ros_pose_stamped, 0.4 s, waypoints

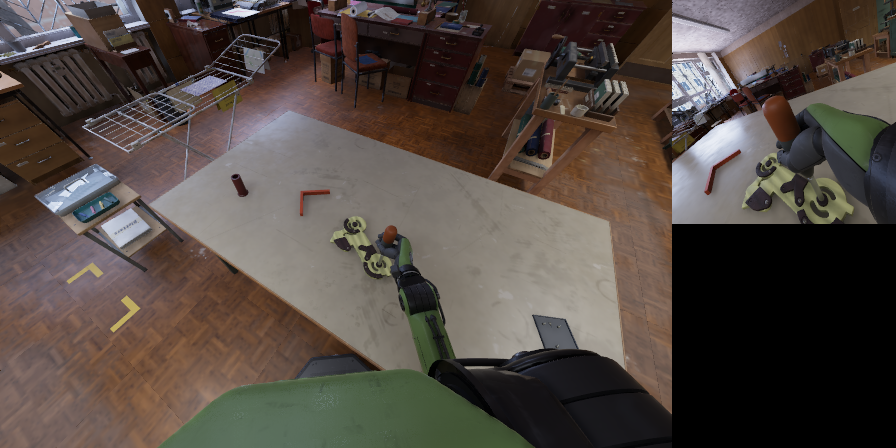R 472 -170 915, 66 55 -51, 68 -73 9, 0, tips 16 47 121, 24 63 124, 7 62 124, -10 44 57. Base. Head -5 54. Camera 122 -6 1507, 59 -5 -81, -9 -100 0
pose: {position: {x: 0.4719, y: -0.1703, z: 0.9149}, orientation: {x: -0.801, y: -0.338, z: -0.474, w: 0.143}}
gripper: {position: 0.0004}
thumb: {thumb_x: 0.0161, thumb_y: 0.0468, thumb_z: 0.1213}
index: {index_x: 0.0239, index_y: 0.0628, index_z: 0.1236}
middle: {middle_x: 0.0066, middle_y: 0.0616, middle_z: 0.1239}
ring: {ring_x: -0.0104, ring_y: 0.0441, ring_z: 0.0571}
base: {forward: 0.0000, left: 0.0000, turn_left: 0.000}
head: {pan: -0.086, tilt: 0.941}

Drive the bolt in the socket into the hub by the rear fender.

pose: {position: {x: 0.4714, y: -0.1703, z: 0.9119}, orientation: {x: -0.802, y: -0.335, z: -0.473, w: 0.144}}
gripper: {position: 0.0000}
thumb: {thumb_x: 0.0140, thumb_y: 0.0649, thumb_z: 0.1128}
index: {index_x: 0.0233, index_y: 0.0577, index_z: 0.1218}
middle: {middle_x: 0.0060, middle_y: 0.0539, middle_z: 0.1208}
ring: {ring_x: -0.0108, ring_y: 0.0435, ring_z: 0.0569}
